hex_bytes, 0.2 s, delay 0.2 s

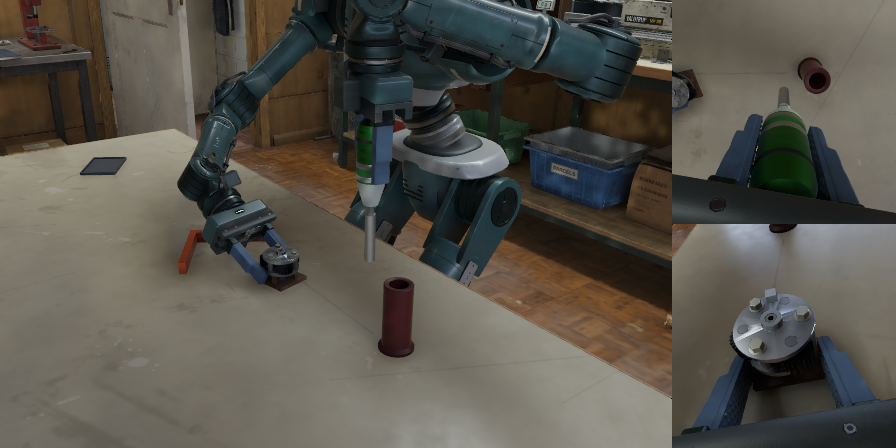R -95 484 946, 64 50 -58, -68 0 -74, 55. L 45 261 781, 1 100 2, 36 2 -93, 37. Base. Camera 499, 0 40 92, 100 0 0

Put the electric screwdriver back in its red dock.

80080080080080080095C82F86A826800800800C0A800800800
